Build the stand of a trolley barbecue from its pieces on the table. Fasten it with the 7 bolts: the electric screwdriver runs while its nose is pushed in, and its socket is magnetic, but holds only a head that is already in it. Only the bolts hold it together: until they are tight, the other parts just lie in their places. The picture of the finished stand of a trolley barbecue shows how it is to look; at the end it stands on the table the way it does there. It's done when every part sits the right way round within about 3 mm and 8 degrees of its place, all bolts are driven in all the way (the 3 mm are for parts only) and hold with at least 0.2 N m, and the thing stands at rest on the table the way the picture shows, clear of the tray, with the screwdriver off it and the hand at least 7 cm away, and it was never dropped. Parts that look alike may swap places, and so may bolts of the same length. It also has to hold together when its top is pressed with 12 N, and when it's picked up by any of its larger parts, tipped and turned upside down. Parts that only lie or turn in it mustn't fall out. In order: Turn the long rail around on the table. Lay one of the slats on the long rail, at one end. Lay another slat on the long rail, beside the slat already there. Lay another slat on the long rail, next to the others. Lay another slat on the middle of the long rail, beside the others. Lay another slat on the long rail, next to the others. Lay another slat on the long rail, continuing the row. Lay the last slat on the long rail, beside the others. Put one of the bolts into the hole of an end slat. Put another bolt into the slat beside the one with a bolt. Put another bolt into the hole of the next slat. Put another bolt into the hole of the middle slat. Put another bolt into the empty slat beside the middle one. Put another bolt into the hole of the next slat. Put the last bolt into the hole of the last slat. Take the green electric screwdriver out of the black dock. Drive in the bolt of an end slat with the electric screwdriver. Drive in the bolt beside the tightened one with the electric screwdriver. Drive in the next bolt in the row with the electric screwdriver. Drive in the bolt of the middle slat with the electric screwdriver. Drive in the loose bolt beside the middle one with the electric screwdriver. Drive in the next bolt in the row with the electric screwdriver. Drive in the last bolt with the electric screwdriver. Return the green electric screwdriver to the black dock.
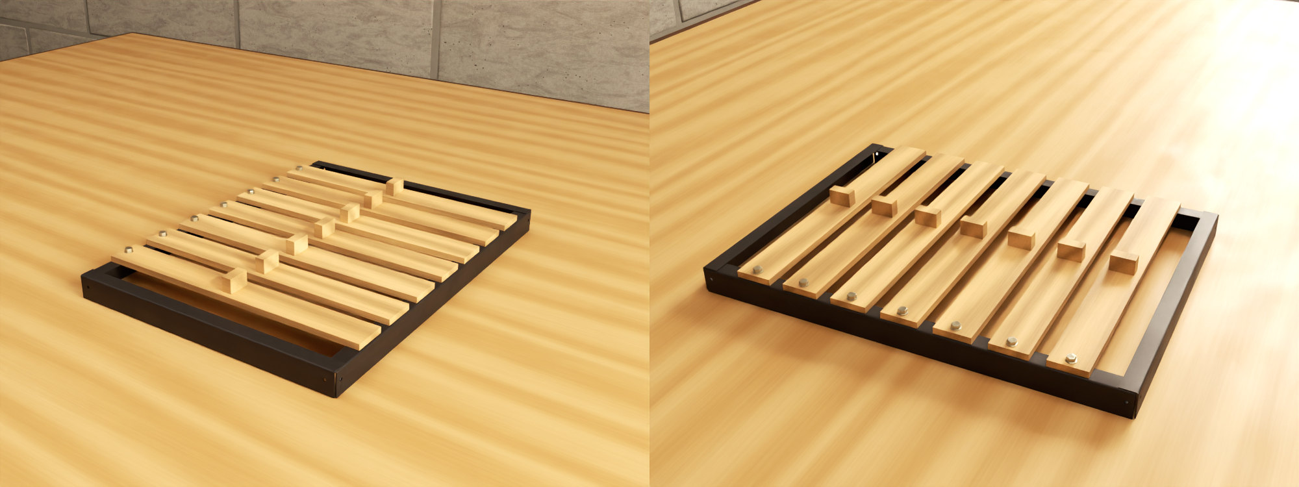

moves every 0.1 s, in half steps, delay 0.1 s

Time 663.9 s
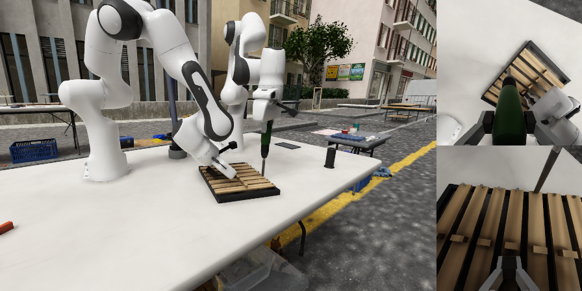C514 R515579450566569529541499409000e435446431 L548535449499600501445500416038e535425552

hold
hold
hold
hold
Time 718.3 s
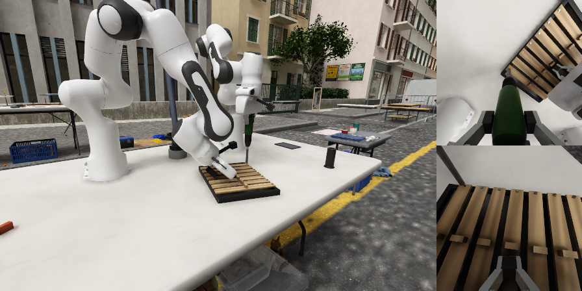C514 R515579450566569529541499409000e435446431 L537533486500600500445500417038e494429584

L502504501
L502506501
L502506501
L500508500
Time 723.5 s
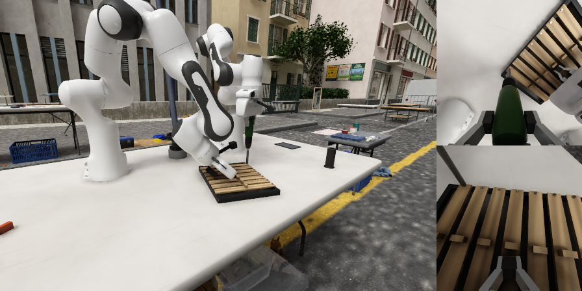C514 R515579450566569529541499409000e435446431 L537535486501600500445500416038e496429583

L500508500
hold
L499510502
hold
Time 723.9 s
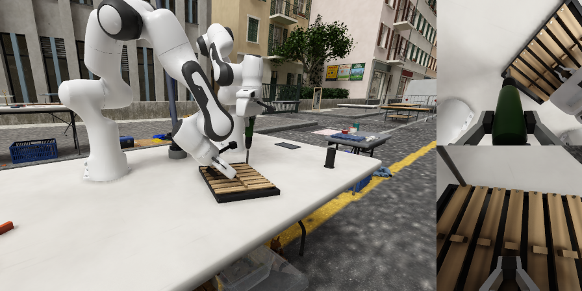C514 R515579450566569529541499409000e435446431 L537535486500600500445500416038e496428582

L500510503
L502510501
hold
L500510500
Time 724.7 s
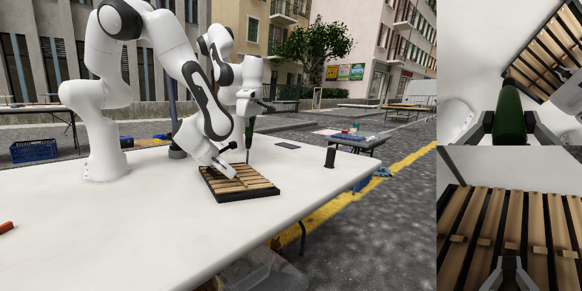C514 R515579450566569529541499409000e435446431 L537536486500600500445500416038e496428582

hold
hold
hold
hold
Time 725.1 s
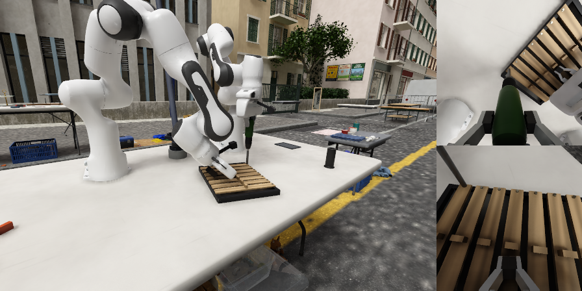C514 R515579450566569529541499409000e435446431 L537536486500600500445500416038e496428582

hold
hold
hold
hold
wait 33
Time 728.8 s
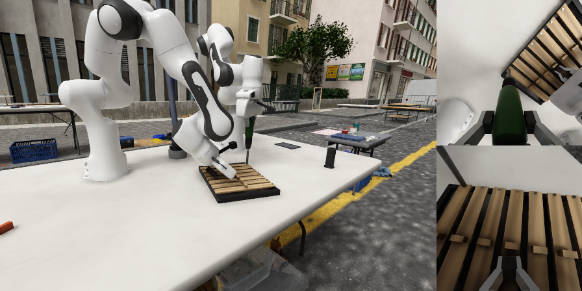C514 R515579450566569529541499409000e435446431 L537536486500600500445500417038e496428582

hold
hold
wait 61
L500500503
L499484504e483508513
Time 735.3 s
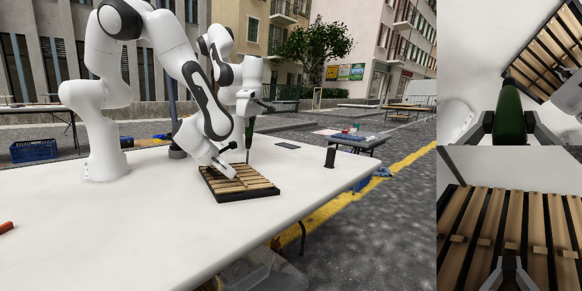C514 R515579450566569529541499409000e435446431 L537535486500600500445500417038e496428582

L502464504
L511446506
L530434503
L554430500
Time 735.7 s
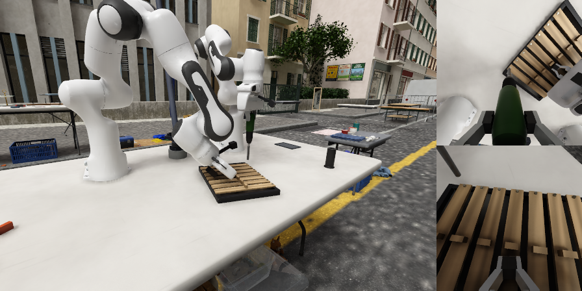C514 R515579450566569529541499409000e435446431 L540526487500600499445499417038e492431587

R499500502 L577440490
R498484499 L593460472
R497464498 L603480472
R490450493 L612484486
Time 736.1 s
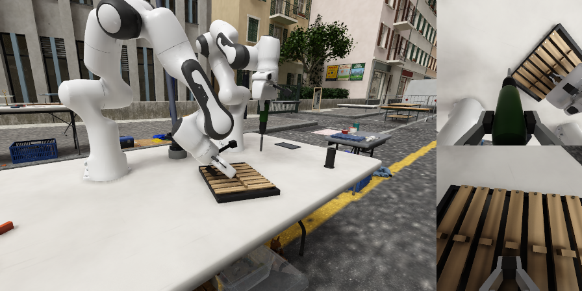C514 R515576450566569529541500409000e433444432 L558517483500600500445500417038e498427579

R480442490500500500540 L613482502
R469436485 L610482509
R460432483 L606482511
R453434483 L609482511
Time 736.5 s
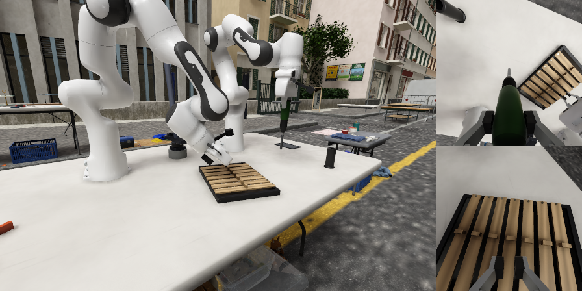C514 R508563447566569529541500409028e421434439 L580514483499600500445499417038e509424571

R453438486 L610484512
R459444485 L611488515
R468454486 L609488518
R478468489 L607486520
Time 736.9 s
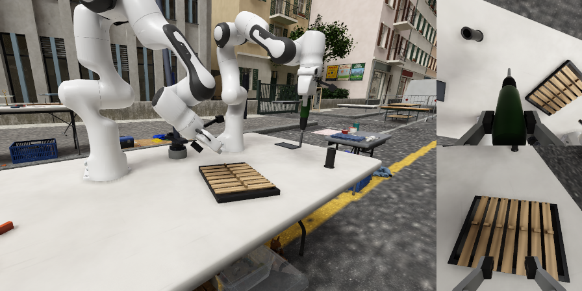C514 R500551444566569529541500409040e407425456 L603512486500600500445500417038e522422566

R488482496 L608486522
R494492498 L606488528
L603490536
L604486542
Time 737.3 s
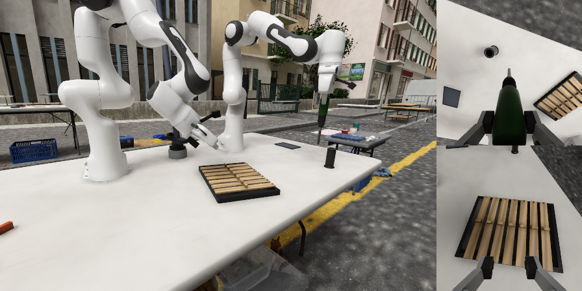C514 R498549444566569529541500409040e404424461 L625510492500600500445499417038e536423563

L592496540
L569522531
L543548516
L517562507
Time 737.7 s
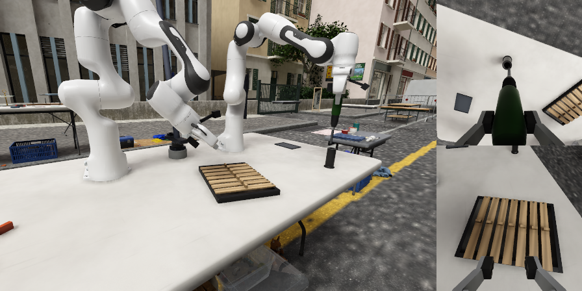C514 R498549444566569529541500409040e405424461 L640514498500600499445499417038e546425562

L503566502
L498568499
L498568499
L498564499
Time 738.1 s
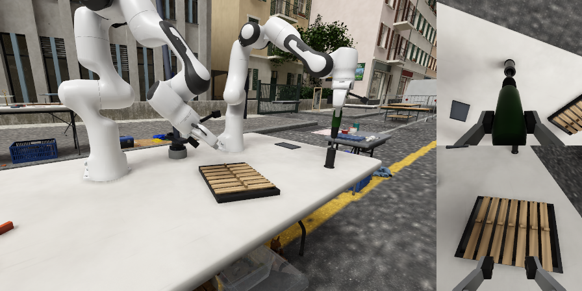C514 R498549444566569529541500409040e405424461 L641528498500600499445500417038e552427560

L500556500
L501542498
L500526497498500499500e519506501
L500514497
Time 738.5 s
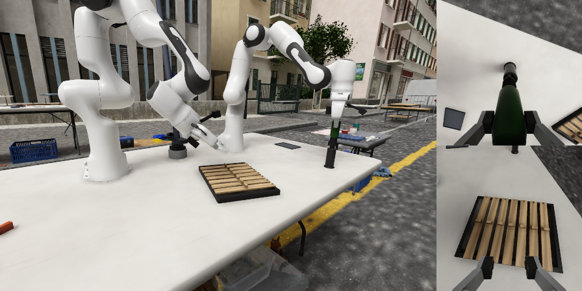C514 R498549444566569529541500409040e405424461 L642537498501600499445500416038e557429559

L500514500
L502506501
L503504502
hold
hold
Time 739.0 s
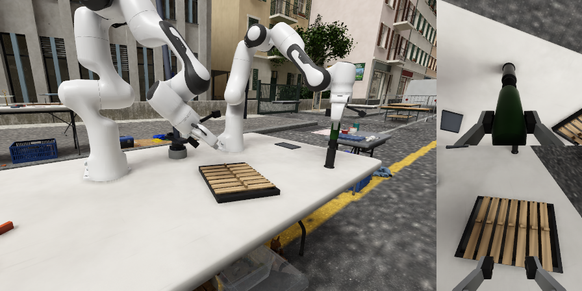C514 R498549444566569529541500409040e405424461 L641539498499600499445499417038e558430559

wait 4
L502504501502500497524
hold
hold
L502504504500500497500
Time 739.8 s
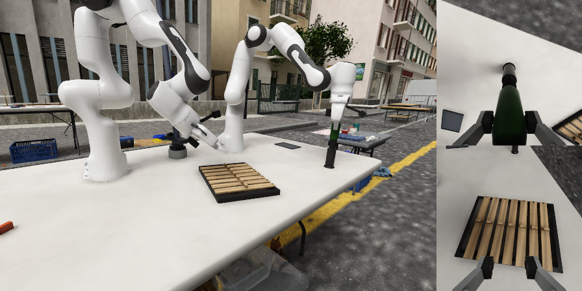C514 R498549444566569529541500409040e405424461 L642540498500600500445500416055e559430559

hold
hold
L498494499
L498480499
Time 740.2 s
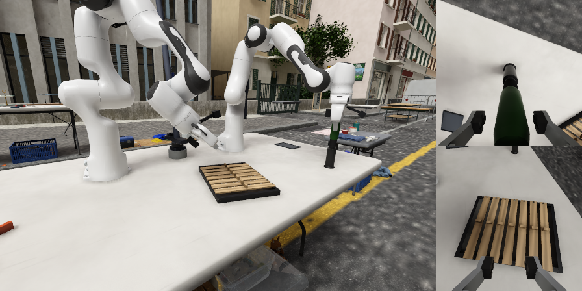C514 R498549444566569529541500409040e405424461 L642540498501600499445500417062e558430559

L498462499
L501444498
L501436498
L501436498
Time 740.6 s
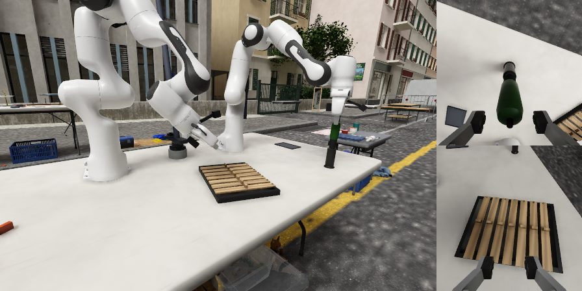C514 R498549444566569529541500409040e405424460 L642529498501600499445500417062e553427561

L498450499
L498468499
L498482499
hold
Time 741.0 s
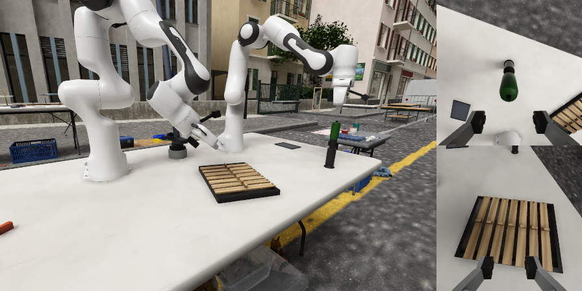C514 R498549444566569530541500409040e405424460 L641521498501600499445500417062e549426561

L500498500
hold
hold
hold
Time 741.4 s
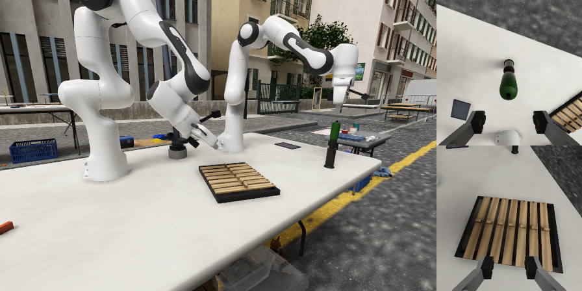C514 R498549444566569529541500409040e405424461 L641521498501600499445500417062e549426561

hold
hold
hold
hold
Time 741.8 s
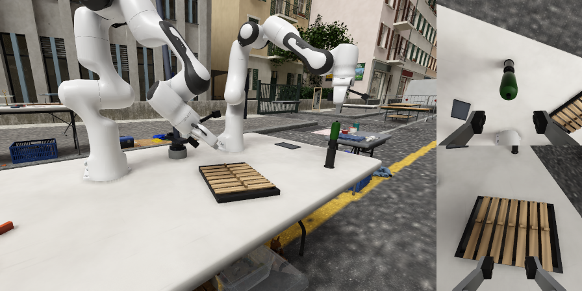C514 R498549444566569529541500409040e405424461 L641521498501600499445500417062e549426561

done
